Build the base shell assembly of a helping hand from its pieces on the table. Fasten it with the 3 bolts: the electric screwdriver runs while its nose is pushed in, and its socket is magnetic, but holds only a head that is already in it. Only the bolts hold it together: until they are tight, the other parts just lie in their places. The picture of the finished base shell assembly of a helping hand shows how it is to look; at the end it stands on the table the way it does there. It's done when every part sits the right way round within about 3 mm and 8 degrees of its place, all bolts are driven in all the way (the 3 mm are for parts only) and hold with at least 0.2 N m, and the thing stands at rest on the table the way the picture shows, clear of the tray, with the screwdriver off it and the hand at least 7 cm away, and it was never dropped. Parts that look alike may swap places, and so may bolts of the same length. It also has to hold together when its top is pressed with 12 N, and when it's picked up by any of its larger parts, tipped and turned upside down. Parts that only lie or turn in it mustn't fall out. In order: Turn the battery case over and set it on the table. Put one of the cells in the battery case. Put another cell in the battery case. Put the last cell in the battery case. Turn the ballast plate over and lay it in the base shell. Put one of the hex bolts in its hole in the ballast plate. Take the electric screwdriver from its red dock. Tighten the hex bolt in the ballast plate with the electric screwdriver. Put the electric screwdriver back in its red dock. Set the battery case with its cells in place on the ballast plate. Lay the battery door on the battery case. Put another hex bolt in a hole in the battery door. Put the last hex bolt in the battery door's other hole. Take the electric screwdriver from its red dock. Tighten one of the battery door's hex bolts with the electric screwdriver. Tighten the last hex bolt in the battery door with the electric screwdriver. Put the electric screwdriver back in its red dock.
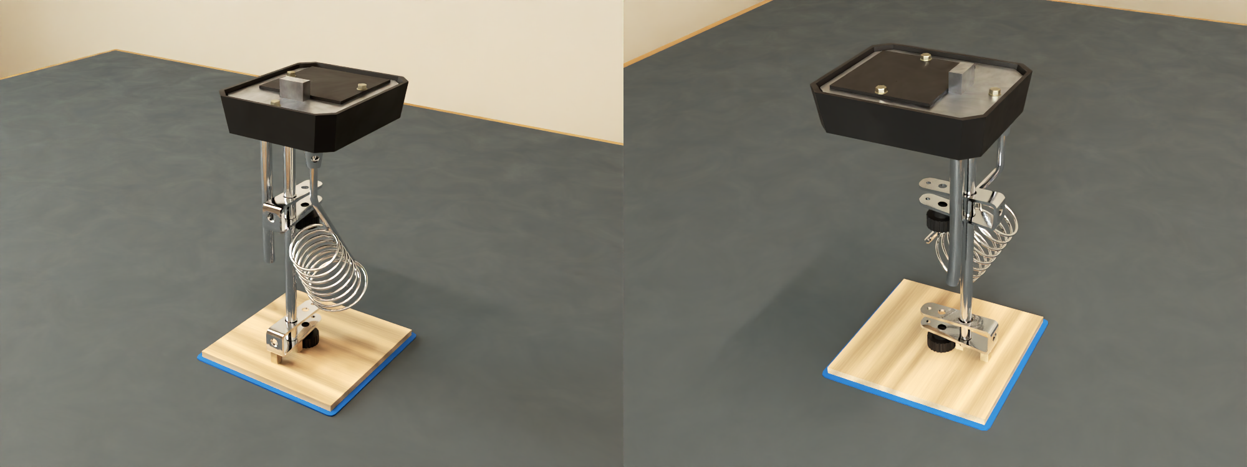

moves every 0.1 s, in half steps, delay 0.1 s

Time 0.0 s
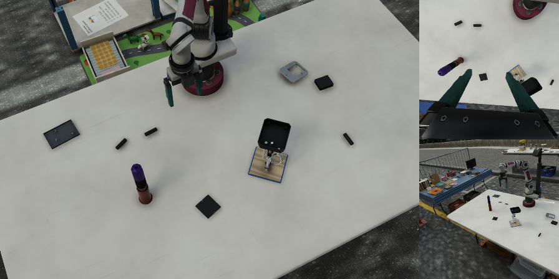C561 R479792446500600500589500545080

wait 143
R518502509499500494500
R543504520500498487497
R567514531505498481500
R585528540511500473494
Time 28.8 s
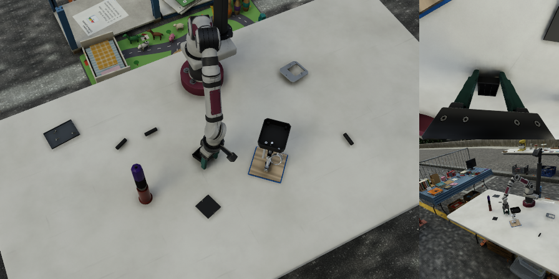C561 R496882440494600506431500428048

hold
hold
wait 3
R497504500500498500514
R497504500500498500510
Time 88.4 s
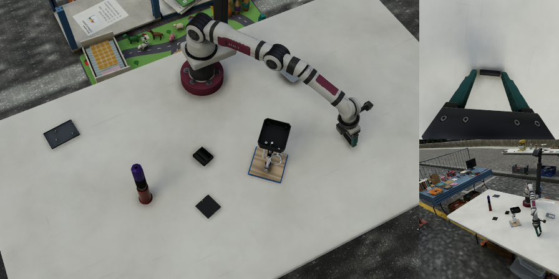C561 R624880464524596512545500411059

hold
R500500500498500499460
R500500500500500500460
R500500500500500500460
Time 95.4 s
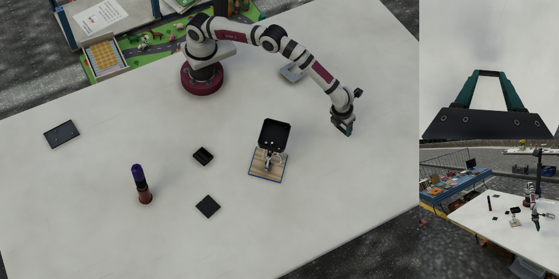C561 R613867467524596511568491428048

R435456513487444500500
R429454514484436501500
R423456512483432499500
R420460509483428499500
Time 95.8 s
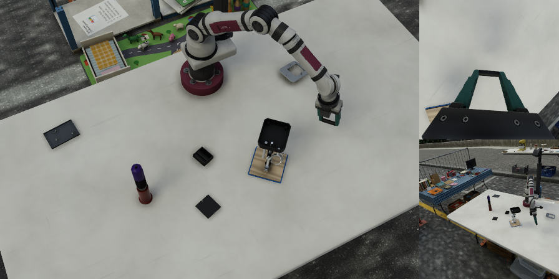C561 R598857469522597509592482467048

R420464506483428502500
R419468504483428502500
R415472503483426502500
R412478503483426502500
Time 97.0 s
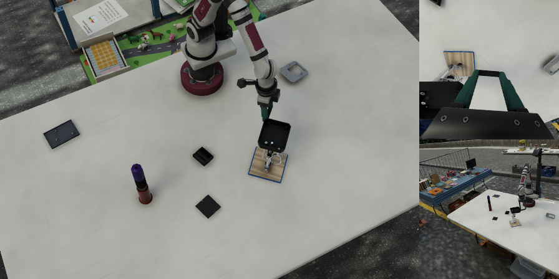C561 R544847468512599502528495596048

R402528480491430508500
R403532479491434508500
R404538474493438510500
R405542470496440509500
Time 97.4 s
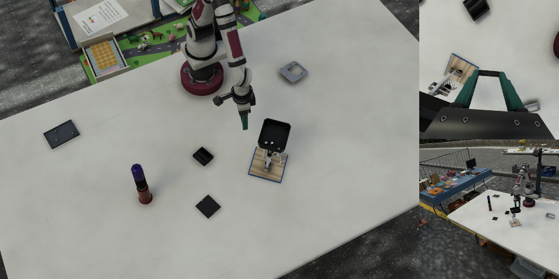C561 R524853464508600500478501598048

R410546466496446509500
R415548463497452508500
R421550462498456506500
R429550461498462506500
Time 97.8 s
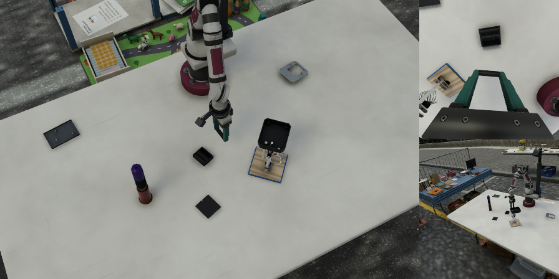C561 R505863456504600501442501582048

R447546467496472505500
R465538476498482503500
R481522485
hold
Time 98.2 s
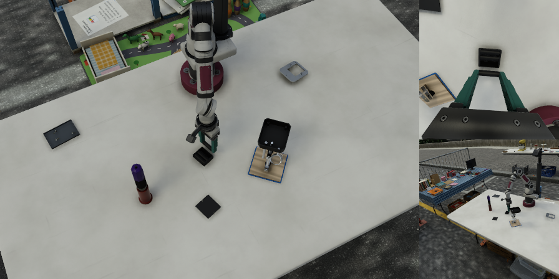C561 R495872450502600501428500570048

R498502499
hold
hold
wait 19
R500502497
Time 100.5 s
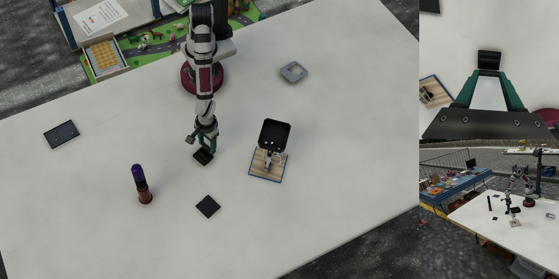C561 R494873450501600501428500570048

R495508494504500505500
R491514488507500510500
R493518490506500509500
R498518493
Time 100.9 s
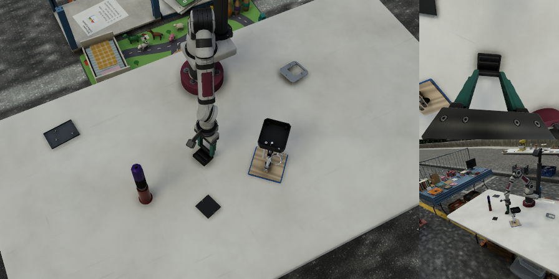C561 R493875448497600504428495570048

R501512496500500503500
R502504497
R504502498498500499500
R501504498496500495500
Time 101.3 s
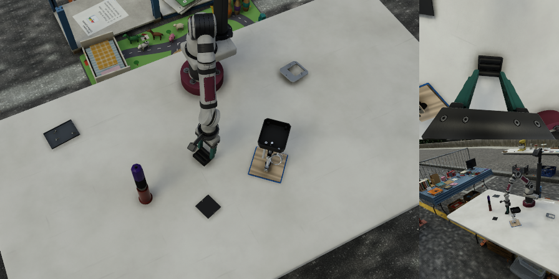C561 R494877447495600504428493569048

R500504500493500492500
R500504500493500492500
R500506500
R499506502498500499500
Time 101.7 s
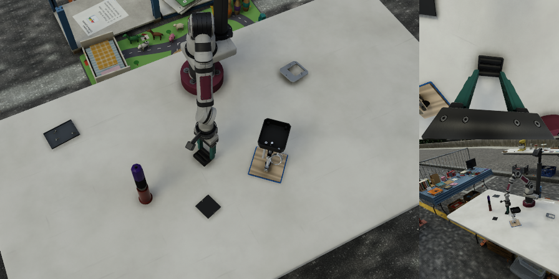C561 R494878447500600501428499570048

R499504502
R500502500
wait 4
R500502500500500500515
R500502500500500500506
hold
hold
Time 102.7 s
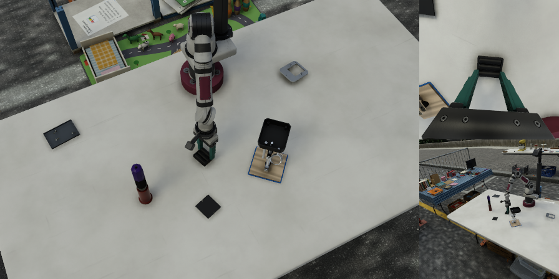C561 R493879448500600500428500570048

hold
hold
hold
hold
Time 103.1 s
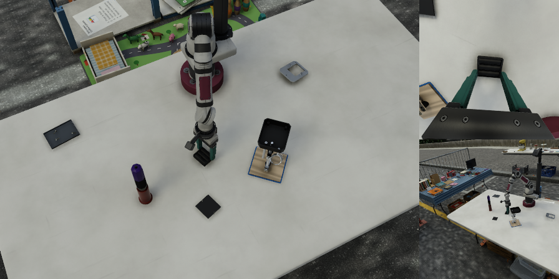C561 R493879448500600500428500570054

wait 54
R502498501
R504478511503504500500
R512456524506508499503
R530452546512516501503
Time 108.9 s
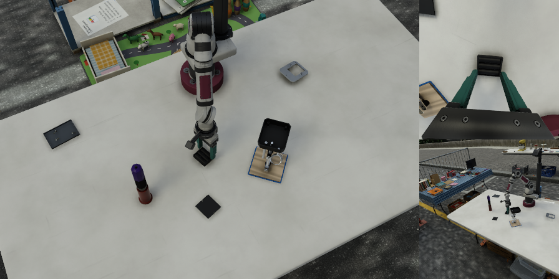C561 R494877449500600501429500570054

R549458568518524503497
R561466579524530505500
R564472581528532509493
R563476586531534516500
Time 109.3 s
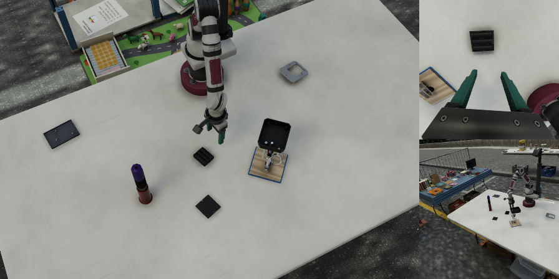C561 R503868461498599512442490581051

R563478589531536521500
R562484590531536529500
R560488589530536536496
R563488586526536542500
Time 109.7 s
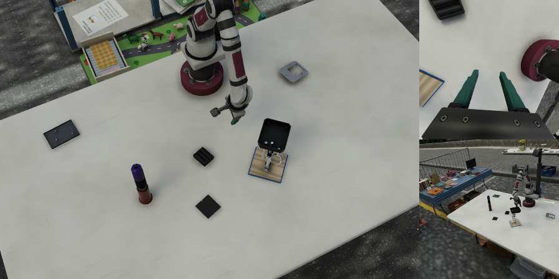C561 R517863480488594533468465588050

R564488584521536549500
R564490581516534555500
R563492579509532557500
R564496574501530558500
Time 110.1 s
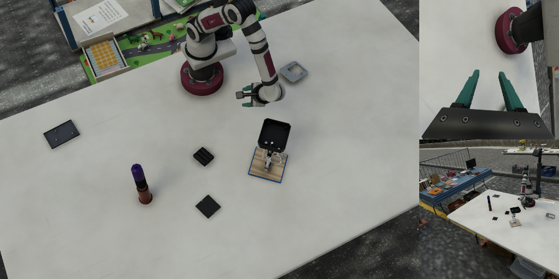C561 R532860500463577552513448585046

R571502569493528558496
R574506564486528557500
R577508561482528554500
R578510557476528547506
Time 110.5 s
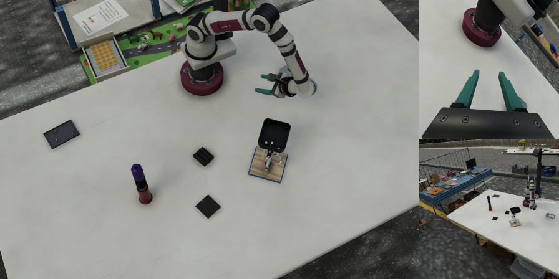C561 R545860513446563556545465582045

R580510553474528541500
R582512548473526532500
R583512543473522525500
R576510538477520517500
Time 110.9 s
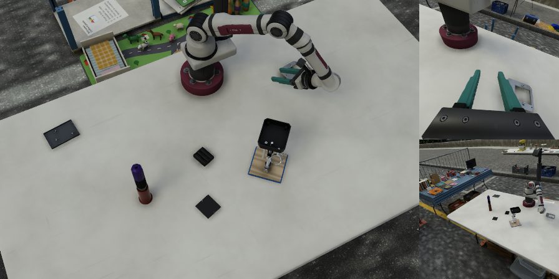C561 R562862524437555555565499576041

R566508535480518510500
R545512530486512505500
R525514524493508500500
R512510514497506498500
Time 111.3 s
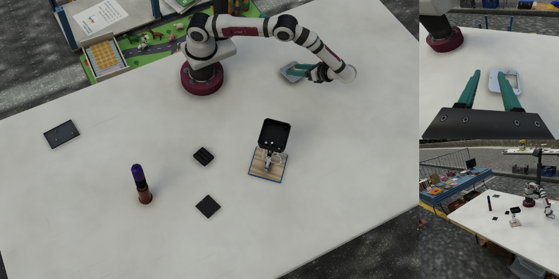C561 R576865533438557554573517566041

hold
hold
hold
R500500500
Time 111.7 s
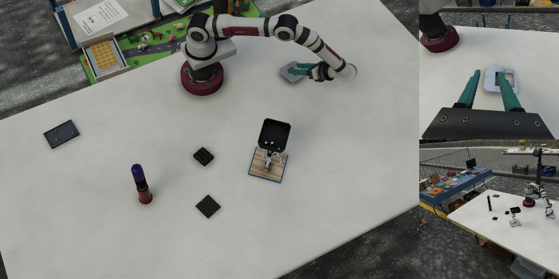C561 R577866534439558554574517565041

hold
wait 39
R500506500
R500528500500502500500
R500550503498504499500
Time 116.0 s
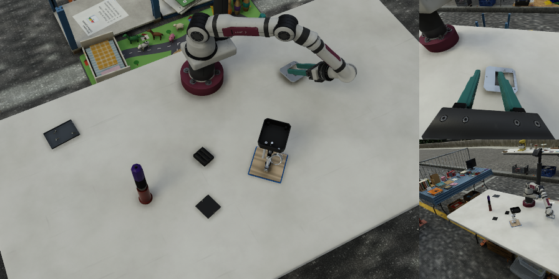C561 R577867534440558554574517565041

R496554505
R492548507498502499500
R490532507
R491516506500502500500
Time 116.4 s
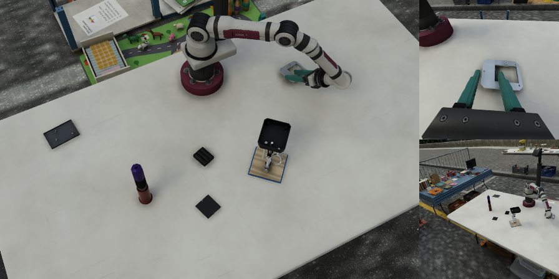C561 R576878535441559555576517563041

R495506504
hold
R500500500
R500500500498500499460
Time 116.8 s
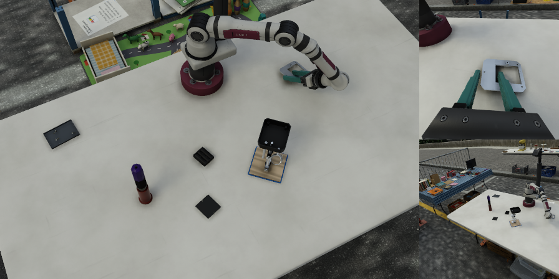C561 R575879536441558556576517563041

hold
hold
hold
hold
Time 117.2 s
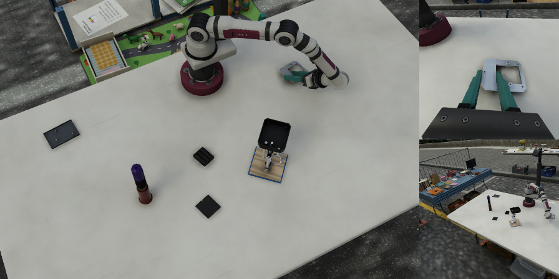C561 R575879536441559555576517562032

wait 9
R500496500
R502474501502498497500
R504454501508494489500
R514458501521486473500
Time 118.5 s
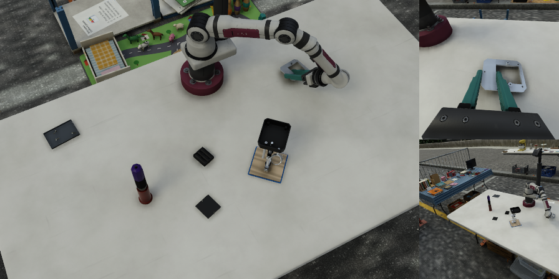C561 R575874536443560556576512564032

R526470502533480457500
R533478503536476447500
R534482505535474444500
R532486507534472443500
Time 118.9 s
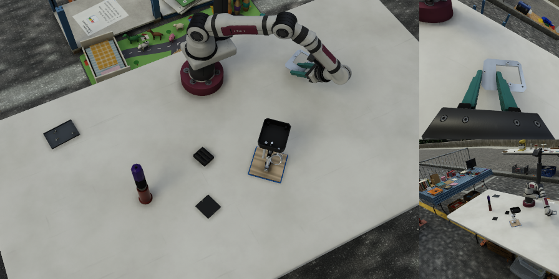C561 R581869537454564562563475574032

R530488507531472440500
R530488507528472441500
R528490509526472439500
R527492511525472438500
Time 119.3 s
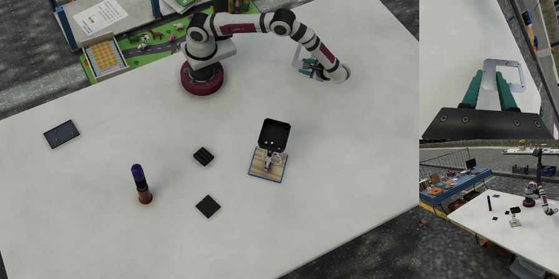C561 R588867539471566569520434572032

R527492511520470437500
R527492513516470437500
R527492513514470435500
R527492513511470436500
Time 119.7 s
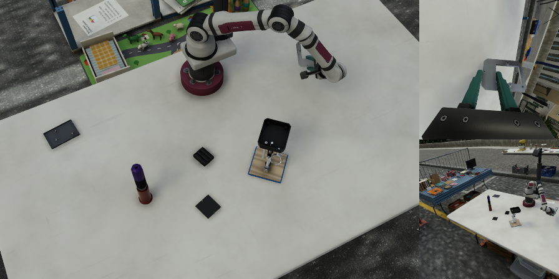C561 R593865541484567573476426563032

R527492513509470436500
R527494513504470435500
R527496513500468434500
R529500515497468435500
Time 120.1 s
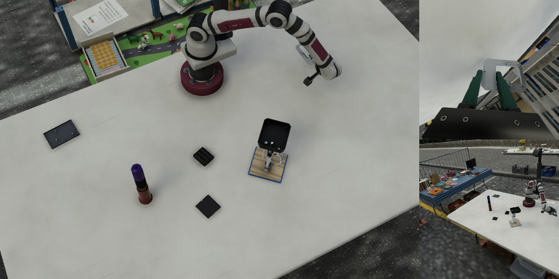C561 R599864545500567574431447548032

R532502517496468436500
R531506516492470441500
R526510515490474450500
R520520510493482467500
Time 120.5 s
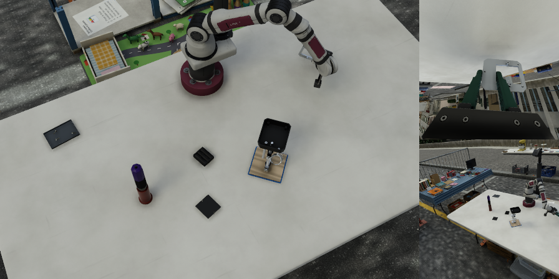C561 R606866548514567573405487530032

R512526504496488482500
R504524501499496492500
R502520501500500497500
hold
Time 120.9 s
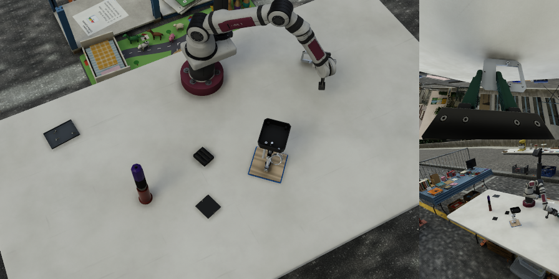C561 R608871549517567572403500523032

R500502500
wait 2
R500500500
hold
R500500500502500501514
R500500500500500500507
hold
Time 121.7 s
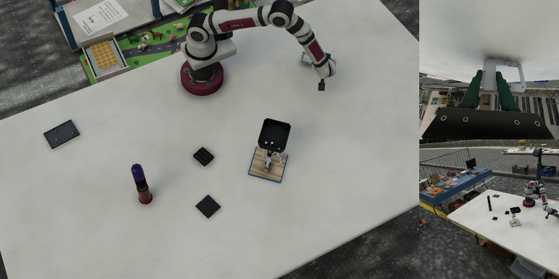C561 R608872549517567572403500523035

hold
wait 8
R499500494499500502500
R496502482493500502500
R492506471489500502500
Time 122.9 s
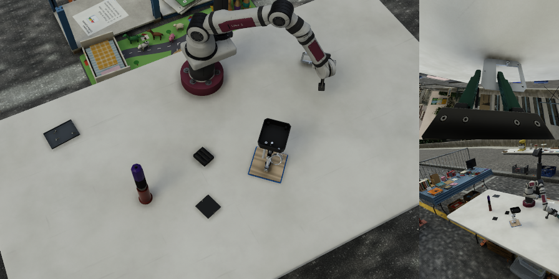C561 R608872548517568571403500523039

R491508466485500503500
R491510466484500505500
R494508465484500505500
R493508467484500505500
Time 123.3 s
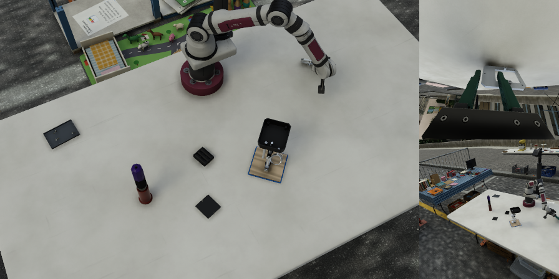C561 R606874541515576563403500523039

R491512468485500503500
R490516470485500503500
R492516471485500503500
R495518471485500503500
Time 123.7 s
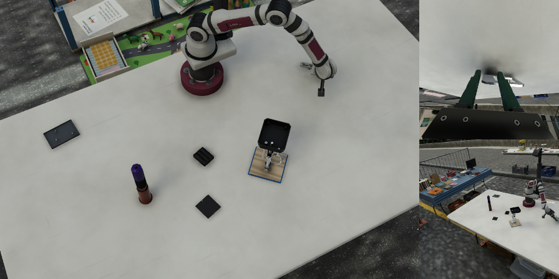C561 R605877534513583554403500523039

R497522475482500504500
R498524483478500506500
R496520489473500509500
R496512492471500508500
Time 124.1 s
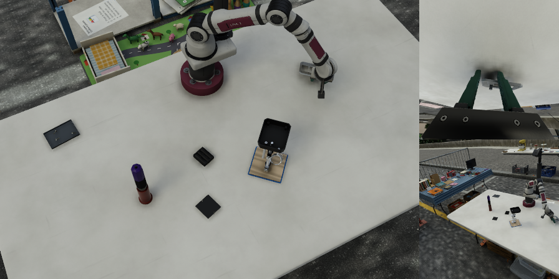C561 R604881530511589543403500523039

R498504493474500505500
R498502493479500504500
R498502496488500503500
R500500497
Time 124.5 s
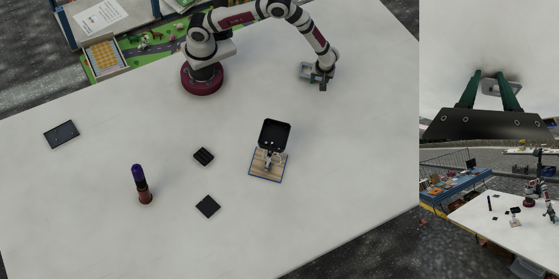C561 R604882528506596526403500523039

R500500500497500500500
hold
hold
hold
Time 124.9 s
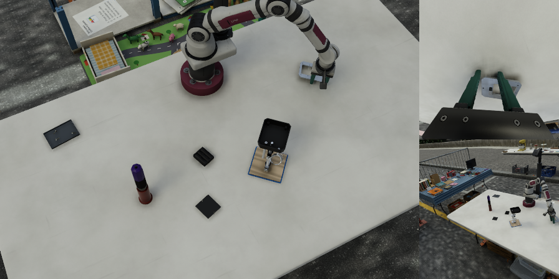C561 R603882528506597523403500523039

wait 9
R498486499502500501503
R496462495499500502503
R500446507492500507487
R505440536485500513500
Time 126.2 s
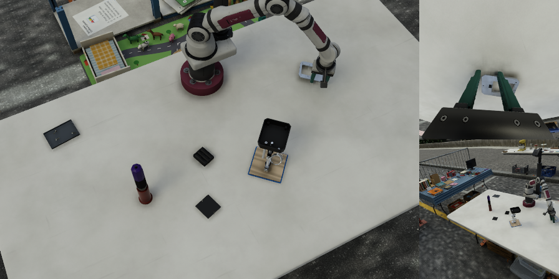C561 R603877527505597522403500523042

R512444554478500519482
R511454558477500520500
R511472551481500515500
R510496540488498509500
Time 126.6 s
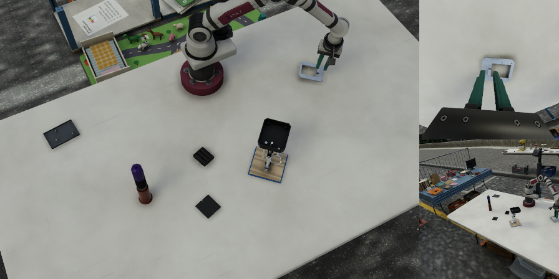C561 R605865538493600506403492524018

R505508526495498504500
R502508511
hold
hold
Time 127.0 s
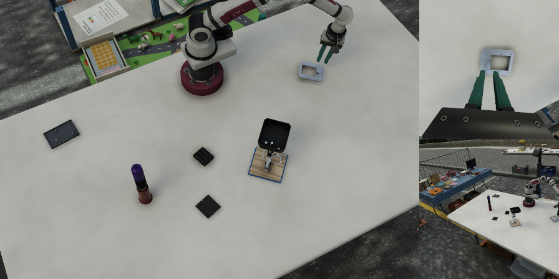C561 R606866543490599502403490523018

hold
hold
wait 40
R496518495500498500500
R496542489499496502500
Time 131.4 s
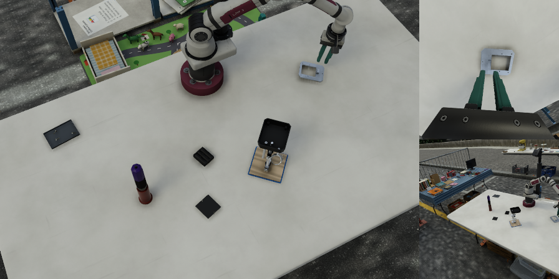C561 R606868543490599502403490523018

R494554488
R493554490500498500500
R495544494
R497528498
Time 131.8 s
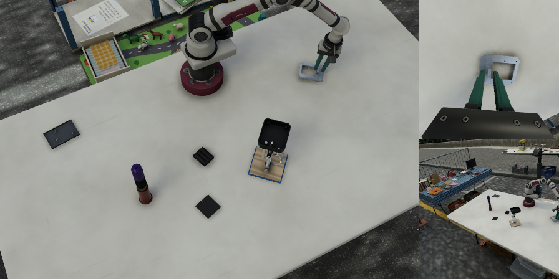C561 R605879541489599502403489521018

R498514499
R500506500
hold
R502500501500500500482
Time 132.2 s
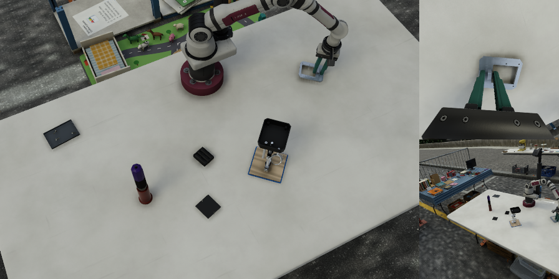C561 R604881540489599502403489521018

hold
hold
hold
R500502500
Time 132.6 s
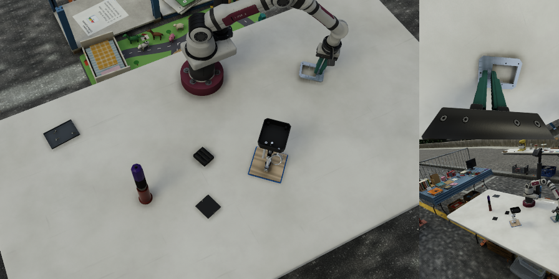C561 R605881541489599502403489521008

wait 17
R500500500
R498480496500502500500
R495450486500504500500
R488428466498512499500
R478424446498522499500
R469428431499530502500
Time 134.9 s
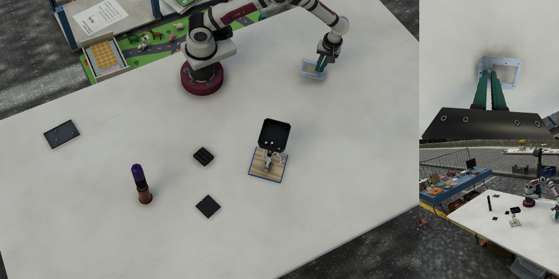C561 R603872537491600502404491525008

R465432423499532502500
R466434419497534500500
R469434416497536500500
R473436414497536500500
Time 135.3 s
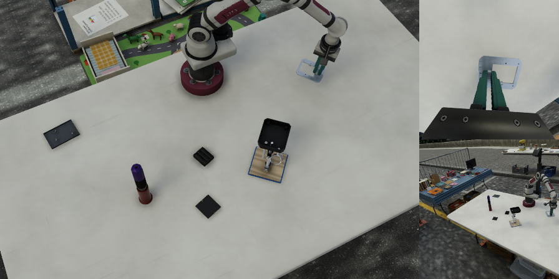C561 R597857521493600504412492547008

R473440414496538502500
R470444417494538501500
R472448421496538499500
R471450423497538500500
